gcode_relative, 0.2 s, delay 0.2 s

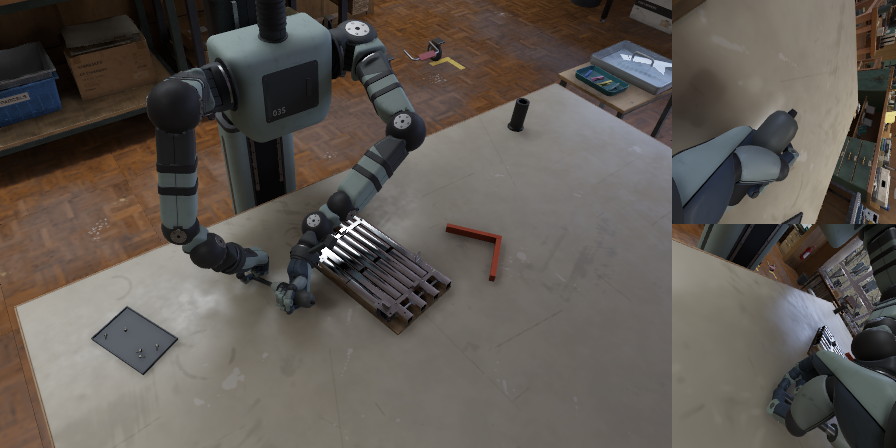R 371 -249 -2, 6 2 -100, -26 97 0, 0, tips 16 33 90, 16 44 91, 6 37 54, -9 35 48. L 512 -261 65, 31 -93 21, -47 4 88, 0, tips 31 -55 85, 16 -28 62, 5 -27 61, -7 -24 58. Base. Camera 1101 -506 939, -59 38 -71, 54 84 1

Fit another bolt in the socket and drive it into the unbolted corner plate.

T1 M100 (thumb) 1.3 -1.7 1.0
T1 M100 (index) -0.4 2.3 1.1
T2 G91 G1 X8.1 Y1.7 Z1.9 A-0.2 B0.1 C0.0 S0.0
